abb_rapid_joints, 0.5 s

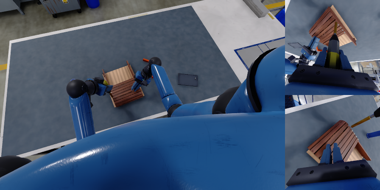R joints -1 8 82 41 -100 25, 448 -65 87, -18 64 -75, 40 74 54, 11. L joints -9 -7 128 18 -94 -30, 443 84 224, 37 -38 -84, 71 71 -1, 38. Torso joints 740. Base. Camera 85 -16 880, 35 -10 -93, -28 -96 0
T_ROB_R: MoveAbsJ [-1.0,8.3,81.9,40.9,-99.5,24.9], vmax, fine, tool0;
T_ROB_R: g_MoveTo 10.7;
T_ROB_L: MoveAbsJ [-9.5,-6.9,128.3,18.5,-94.3,-29.6], vmax, fine, tool0;
T_ROB_L: g_MoveTo 37.8;
Set_torso [739.7];
Set_base [0.0,0.0,0.0];

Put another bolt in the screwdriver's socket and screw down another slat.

T_ROB_L: MoveAbsJ [-9.7,-7.3,128.7,18.4,-94.2,-29.4], vmax, fine, tool0;
T_ROB_L: g_MoveTo 28.0;
Set_base [0.0,0.1,0.0];
